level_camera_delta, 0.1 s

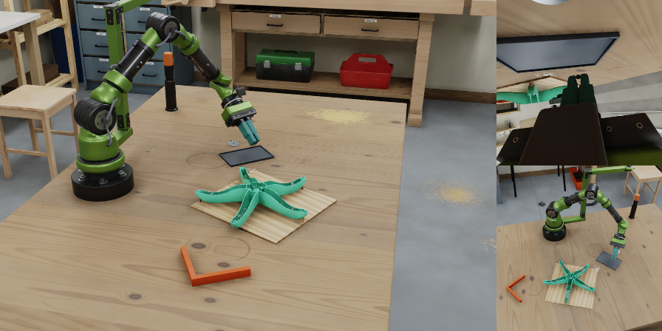R 12 758 1747, 48 67 -57, 77 0 64, 6. Camera 809, 0 44 90, 100 1 0

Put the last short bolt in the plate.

R490503508514503512494
